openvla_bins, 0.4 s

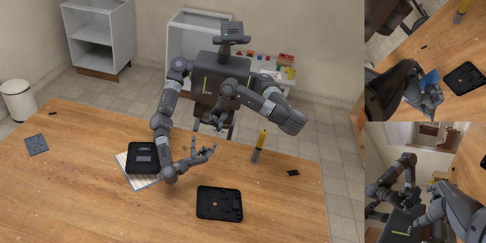R 104 94 1276, 32 -89 33, 95 32 -5, 63, tips 15 -6 125, 16 99 126, 6 43 74, -10 40 66, -21 39 59. L 165 49 1283, -27 96 -5, 0 -6 -100, 18, tips 17 -23 107, 17 -68 108, 7 -44 66, -10 -42 59, -22 -41 53. Base. Camera 1126, 7 -76 -65

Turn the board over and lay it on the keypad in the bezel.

152 123 129 164 139 111 166 128 128 128 128 128 128 128 128 128 128 128 128 128 128 128 120 121 127 123 132 132 8 128 128 128 128 128 128 128 128 128 128 128 128 128 128 128 128 128 128
